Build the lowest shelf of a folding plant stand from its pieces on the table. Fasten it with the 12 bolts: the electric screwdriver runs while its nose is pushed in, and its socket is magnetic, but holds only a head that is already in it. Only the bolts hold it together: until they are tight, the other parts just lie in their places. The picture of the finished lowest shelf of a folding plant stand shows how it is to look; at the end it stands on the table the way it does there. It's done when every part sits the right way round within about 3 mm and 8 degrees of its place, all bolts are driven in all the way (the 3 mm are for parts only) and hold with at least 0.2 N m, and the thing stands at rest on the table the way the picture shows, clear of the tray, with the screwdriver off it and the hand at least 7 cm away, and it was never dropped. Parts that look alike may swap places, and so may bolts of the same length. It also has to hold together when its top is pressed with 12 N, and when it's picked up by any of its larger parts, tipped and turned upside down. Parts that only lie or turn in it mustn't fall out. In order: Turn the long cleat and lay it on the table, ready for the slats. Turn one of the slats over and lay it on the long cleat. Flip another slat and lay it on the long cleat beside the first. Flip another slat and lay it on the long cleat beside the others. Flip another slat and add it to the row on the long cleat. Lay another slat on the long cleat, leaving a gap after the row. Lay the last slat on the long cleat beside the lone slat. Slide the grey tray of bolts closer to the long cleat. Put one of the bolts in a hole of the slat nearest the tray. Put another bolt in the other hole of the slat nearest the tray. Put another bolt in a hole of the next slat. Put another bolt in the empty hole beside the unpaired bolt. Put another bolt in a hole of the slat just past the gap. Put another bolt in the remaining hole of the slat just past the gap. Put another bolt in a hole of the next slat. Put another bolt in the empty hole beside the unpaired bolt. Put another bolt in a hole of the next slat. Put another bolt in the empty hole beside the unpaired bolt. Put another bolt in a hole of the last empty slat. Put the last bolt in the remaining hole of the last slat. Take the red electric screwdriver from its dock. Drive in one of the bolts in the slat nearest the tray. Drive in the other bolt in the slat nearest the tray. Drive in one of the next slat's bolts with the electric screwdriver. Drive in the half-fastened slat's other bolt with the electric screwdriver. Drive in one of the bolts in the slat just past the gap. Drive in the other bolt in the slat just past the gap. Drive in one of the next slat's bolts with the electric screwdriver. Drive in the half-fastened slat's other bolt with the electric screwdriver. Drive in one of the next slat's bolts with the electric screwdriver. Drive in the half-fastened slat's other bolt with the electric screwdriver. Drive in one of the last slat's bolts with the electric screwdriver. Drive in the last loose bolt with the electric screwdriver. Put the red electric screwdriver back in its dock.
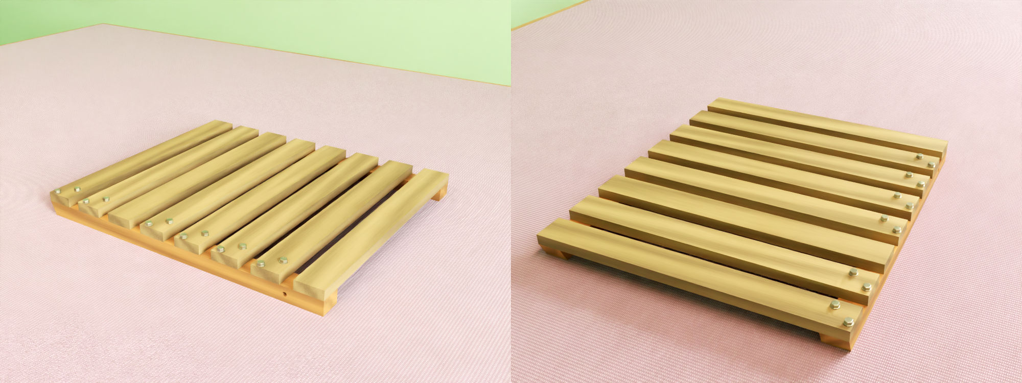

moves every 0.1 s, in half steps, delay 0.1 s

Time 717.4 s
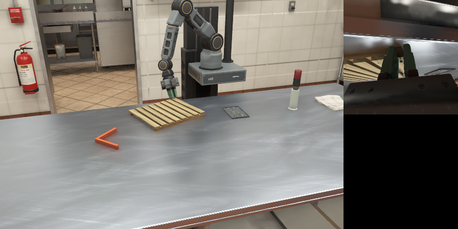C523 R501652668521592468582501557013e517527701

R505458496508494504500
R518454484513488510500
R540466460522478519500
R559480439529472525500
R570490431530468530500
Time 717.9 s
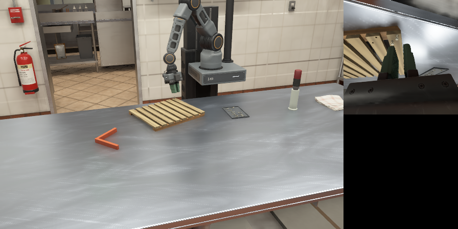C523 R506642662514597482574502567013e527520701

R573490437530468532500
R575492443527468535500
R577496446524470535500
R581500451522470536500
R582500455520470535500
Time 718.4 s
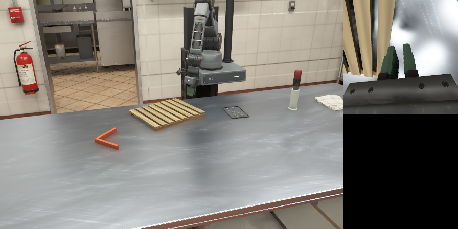C523 R527640646486599507551501586013e547519688

R587500459516470538500
R590500463515470539500
R591500468512470539500
R592500472511470537500
R594504478509470538500
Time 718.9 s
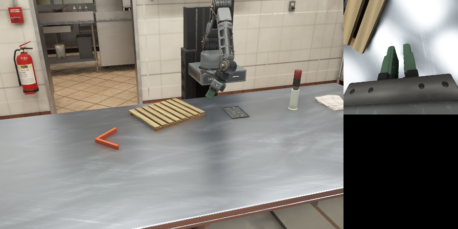C523 R551640636450586511524501597013e569526677

R596508484506470538500
R597512489504470538500
R595514493501472537500
R589518495500476536500
R575522496499480528500
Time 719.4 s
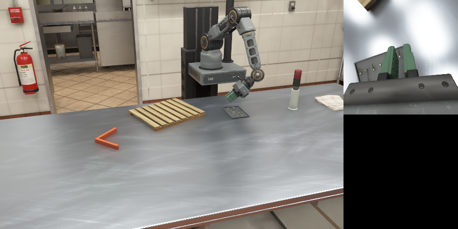C523 R577643633422562497496500600013e593538674

R545526496499488516500
R516528498499494506500
R502518499
hold
hold
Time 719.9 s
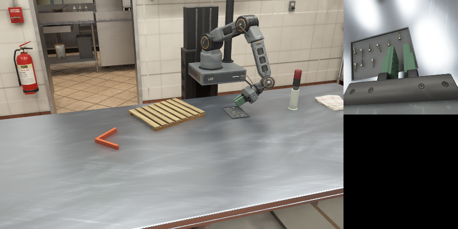C523 R585648632416554490489500599013e604549673

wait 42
R499500498
R490500497
R476500495
R465502494
R460504493
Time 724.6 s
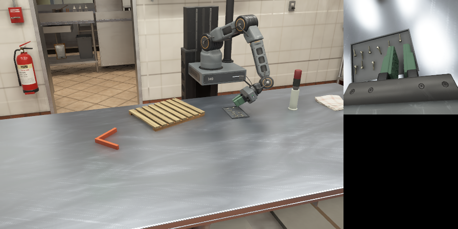C523 R583648631416554490489500599013e602548672

R458504494
R458504494
R469508496
R483512498
R493514500
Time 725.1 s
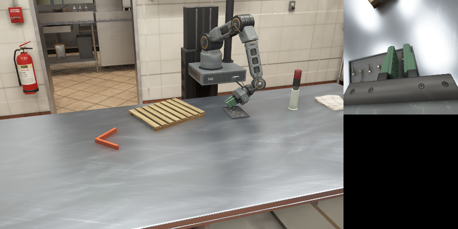C523 R573650630416554490489500599013e597548669

R498514501
R500510500
hold
hold
R500502500502500499487
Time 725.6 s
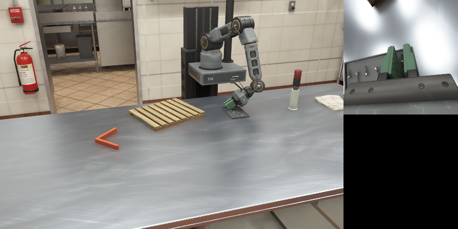C523 R572652630416554490489500599013e597550668

hold
hold
hold
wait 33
R501496502
R504482502
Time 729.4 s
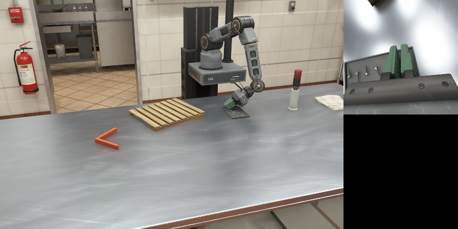C523 R572652630416554490489500599006e597550668

R500462500499502498500
R490444500501506494500
R467448500502514486500
R431468502501524474500
R405488505499532466500
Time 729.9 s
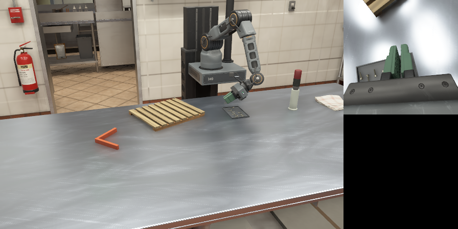C523 R570642630419558495493500600006e592540672

R400494508496536462500
R401494513495536461500
R401494515494534462500
R399496519489534463500
R401498525486536465500
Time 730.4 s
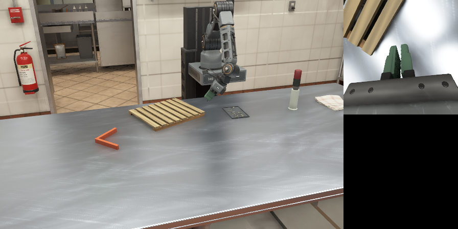C523 R544640632445582514525500597006e568529674

R405500530483536465500
R408502535482534466500
R409502539480534467500
R408502545478536469500
R411502551477536470500
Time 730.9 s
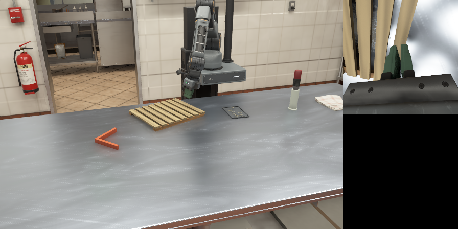C523 R518640640479597512555502583006e546524682

R413502557474534472500
R420506556473532475500
R431510548477530480500
R450518533483522485500
R475528514491510492500
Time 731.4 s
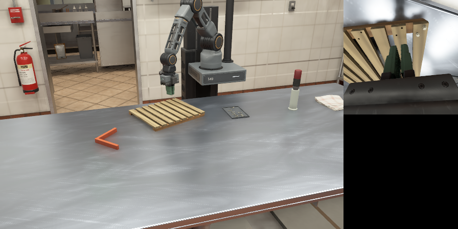C523 R495641655504600492579502561006e528523695

R496526501
R502514499
R502504499
hold
R502500499
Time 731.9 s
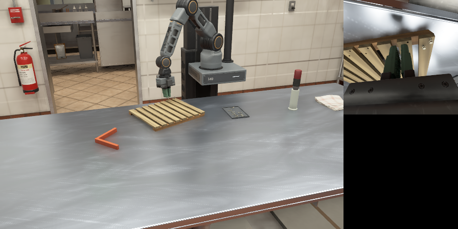C523 R492646657507599488582501557006e523526694

hold
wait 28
R501502502
R500508503
R500512503
R500512503
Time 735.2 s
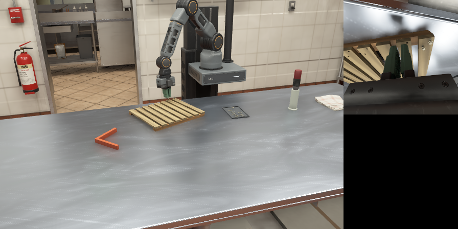C523 R492647657507599488582501558006e523526694

R500508500
R499506498
hold
R501500502
R501500502
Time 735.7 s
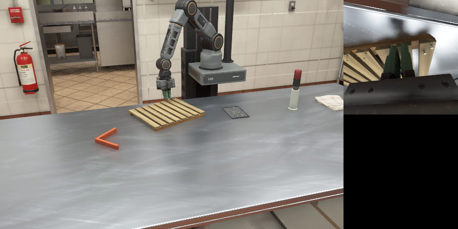C523 R492649657507599488582501558006e522528693

R499500498
hold
R502500499
hold
hold
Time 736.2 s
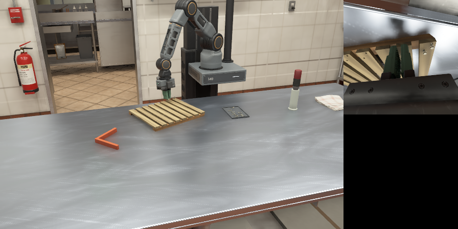C523 R492649657507599488582501558006e522528693

R500502500
hold
R500500500496500498500
R500500500488500494500
R498502501484500489500
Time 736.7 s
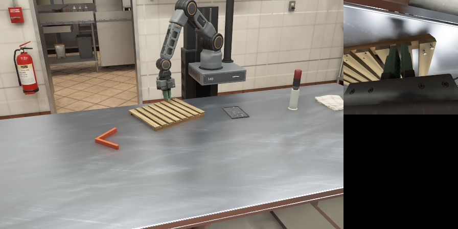C523 R492649657508599486582502558006e522528694

R498504501483500488500
R498504501483500488500
R500504503483500488500
R498504501486500491500
hold
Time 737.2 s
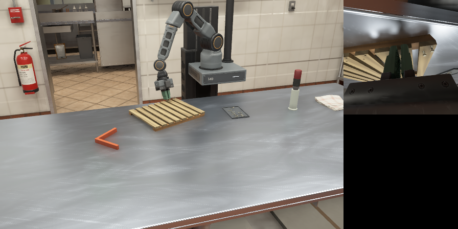C523 R492650657519594471582501557006e517529697

hold
hold
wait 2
R501498502500500500515
R501498502500500500507
R500500500
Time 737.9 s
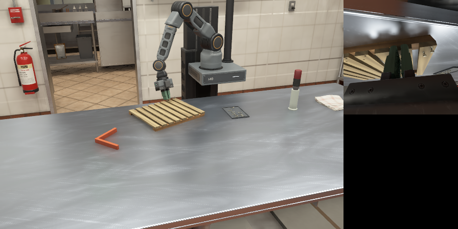C523 R492650657519593470582502557006e516530697

hold
hold
hold
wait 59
R500494503
R498482504
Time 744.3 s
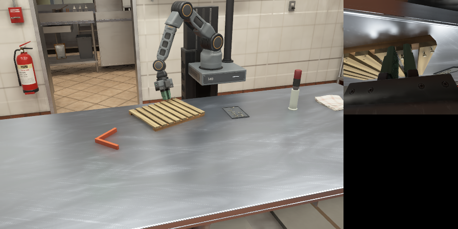C523 R492650657519593470582502557013e516530697

R500468503503498500500
R509458498508494504500
R526460485514486512500
R551478461522476519500
R569494445525470523500
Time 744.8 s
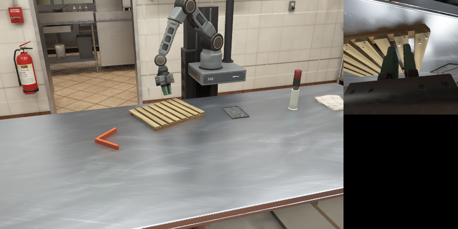C523 R494642657517595476579502561013e522524698

R575498440527470525500
R576494444523470527500
R580496446523470530500
R582498450522470531500
R584498455519470531500
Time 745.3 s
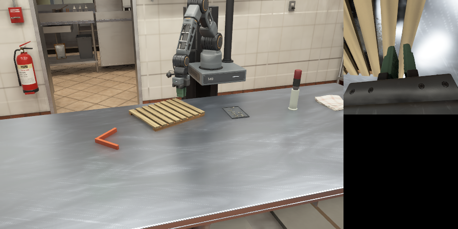C523 R514640641497600500558502582013e540523686

R586498461517468532500
R586498464516470533500
R588498467513470533500
R592498469511470534500
R595500475510470535500
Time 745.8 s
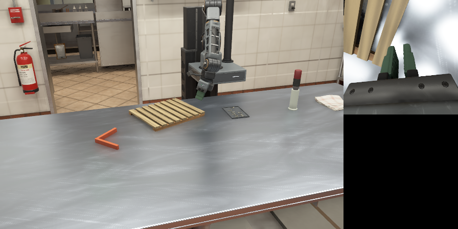C523 R538640631466593510532502595013e560526677

R593504479508470534500
R592506485507470535500
R594508491502470536500
R598510496501470534500
R596510500498470534500
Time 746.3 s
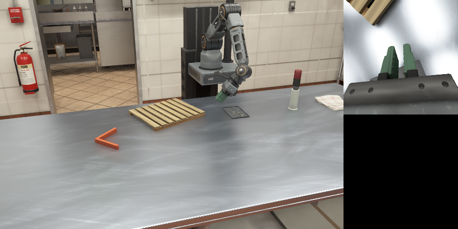C523 R563641626435576502503501600013e582534672

R590512502498472534500
R581514501498476530500
R563520500496482521500
R533526497499490511500
R509526498500496503500
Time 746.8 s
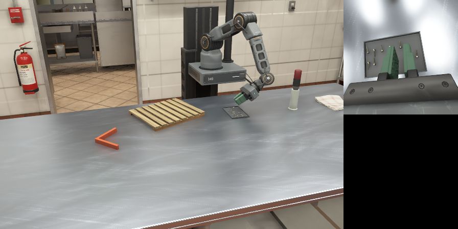C523 R586645626418555483480500598013e602546673

hold
hold
R500500500
hold
hold
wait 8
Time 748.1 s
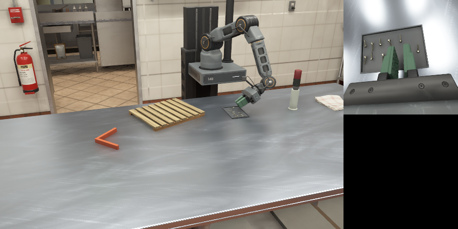C523 R587648626418554482478500598013e604549673

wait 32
R496500498
R484502495
R470504493
R457506490
R453506488
R463510491
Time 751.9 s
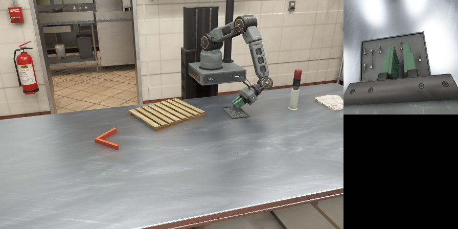C523 R581649625418554482478500598013e601549671

R476512495
R489516499
R497514500
hold
R501504502
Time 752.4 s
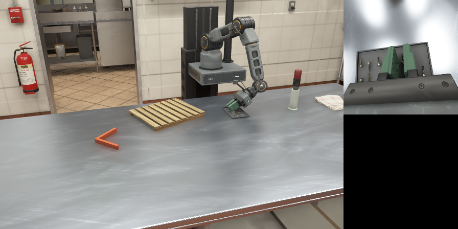C523 R575652623418554482478500598013e598551668

R500504500500500500487
hold
R500504500
hold
hold
hold
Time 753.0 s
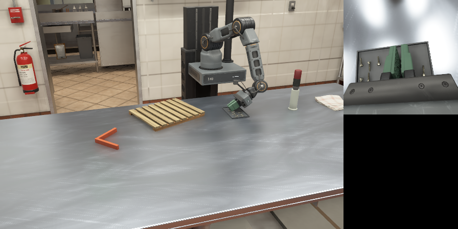C523 R576652623418554481478500598006e598551668

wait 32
R503496500
R506482501
R501462502
R494444502502504496500
R469446506503512488500
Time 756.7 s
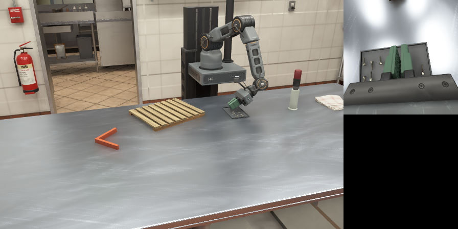C523 R576648623418554481478500598006e598548670

R432464510503524478500
R406482512502532470500
R401492515502534466500
R403496521500534467500
R401498525497534467500
